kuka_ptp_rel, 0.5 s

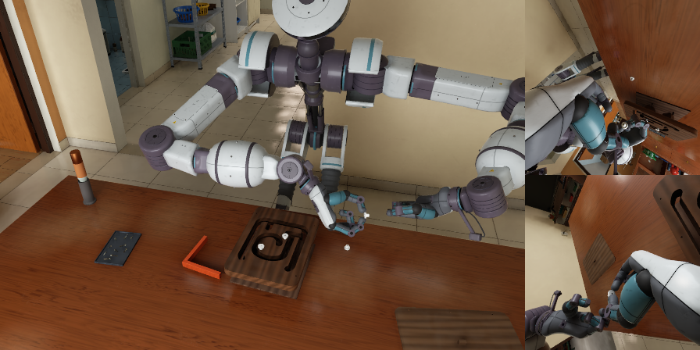R joints 100 29 -87 121 -135 39 -21, 568 259 192, -18 98 -10, 67 5 -74, 3, tips 25 40 133, 27 71 135, 9 55 81. L joints 108 85 -91 108 -30 78 -39, 552 318 210, 26 -96 -8, 75 15 65, 15, tips 24 -33 133, 26 -83 135, 9 -54 92. Torso joints 390. Base. Camera 1539 244 971, -79 -23 -56, -27 96 -2

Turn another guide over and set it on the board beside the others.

R: PTP_REL {A1 5.42, A2 -1.43, A3 -2.19, A4 0.04, A5 6.52, A6 7.09, A7 0.14}
R: GRIP(0.6)
L: PTP_REL {A1 2.53, A2 0.80, A3 1.71, A4 1.67, A5 -3.15, A6 0.75, A7 23.14}
L: GRIP(15.6)
